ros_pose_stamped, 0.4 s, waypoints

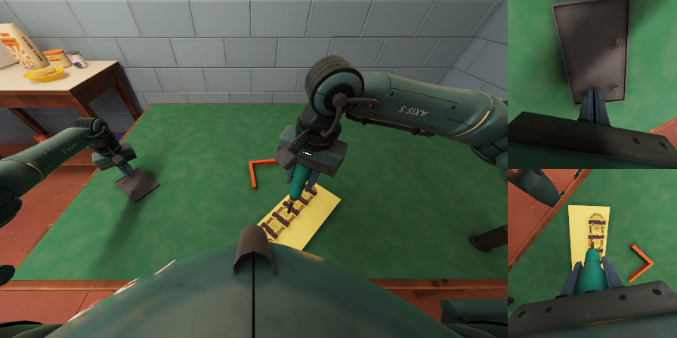R 343 -103 214, 1 1 -100, 50 86 1, 35. L 537 480 15, 0 0 -100, -58 82 0, 2. Base. Head 0 48. Camera 108 0 516, 67 0 -74, 0 -100 0
right_pose: {position: {x: 0.3430, y: -0.1033, z: 0.2139}, orientation: {x: 0.261, y: 0.965, z: 0.004, w: 0.003}}
right_gripper: {position: 0.0346}
left_pose: {position: {x: 0.5369, y: 0.4802, z: 0.0150}, orientation: {x: -0.304, y: 0.953, z: 0.000, w: 0.001}}
left_gripper: {position: 0.0019}
base: {forward: 0.0000, left: 0.0000, turn_left: 0.000}
head: {pan: -0.001, tilt: 0.836}

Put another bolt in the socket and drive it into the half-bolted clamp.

right_pose: {position: {x: 0.3455, y: -0.0958, z: 0.2175}, orientation: {x: 0.261, y: 0.965, z: -0.003, w: 0.006}}
right_gripper: {position: 0.0009}
left_pose: {position: {x: 0.5369, y: 0.4792, z: 0.0210}, orientation: {x: -0.298, y: 0.954, z: 0.000, w: 0.001}}
left_gripper: {position: 0.0031}
base: {forward: 0.0000, left: -0.0001, turn_left: 0.000}
head: {pan: -0.004, tilt: 0.835}
